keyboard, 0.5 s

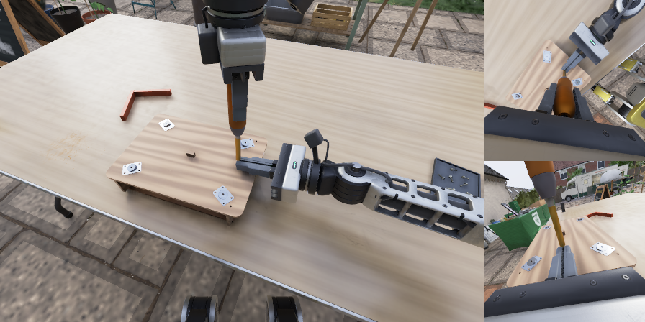R 2 365 278, -94 13 31, 31 0 95, 2. L -7 216 281, 0 100 0, 17 0 -99, 30. Base. Head 0 52. Camera 447, 0 79 62, 100 0 0

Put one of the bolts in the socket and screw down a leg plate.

R> x2 L> r8 x30
